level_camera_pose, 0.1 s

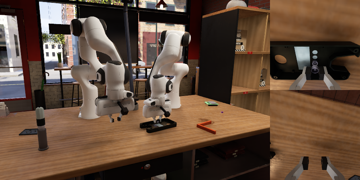R -97 310 866, -1 100 0, -85 -1 -53, 26. L 141 401 1095, 0 100 0, -87 0 -50, 16. Camera 451, 0 18 98, 100 0 0
R476578466499600500415499447026 L535600524500600500413500450016

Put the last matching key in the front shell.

L535601524500600500413500450010
